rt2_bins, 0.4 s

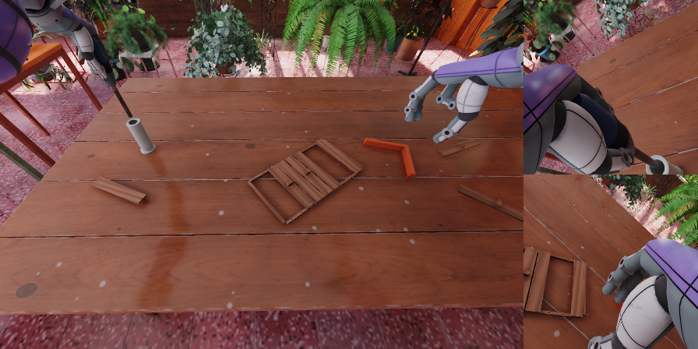R 485 -300 253, 0 0 -100, 98 21 0, 48, tips 15 15 124, 24 78 125, 6 78 125, -10 40 66. L 699 378 256, -3 -2 -100, -97 -24 3, 26, tips 21 -27 124, 21 -69 125, 4 -66 124, -12 -64 122. Base. Head -1 50. Camera 183 -1 478, 64 -1 -77, -1 -100 0

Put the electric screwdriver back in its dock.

0 128 128 128 128 128 128 129 128 128 128 128 128 128 128 128 128 128 128 128 128 128 120 128 128 128 225 128 128 128 128 128 128 128 128 128 128 128 128 128 128 128 128 128
